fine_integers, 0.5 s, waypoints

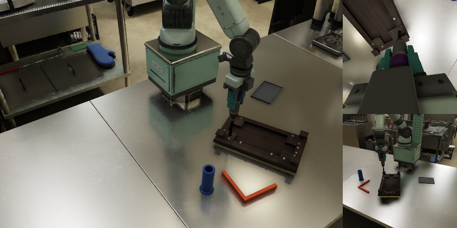R 393 -63 212, -1 1 -100, 17 -99 -1, 33. Camera 972 -709 882, -63 42 -65, 56 83 0
39269,-6307,21219,-31190,-2669,67,3307

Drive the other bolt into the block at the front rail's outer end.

39519,-6373,22229,-31135,-2664,173,2308
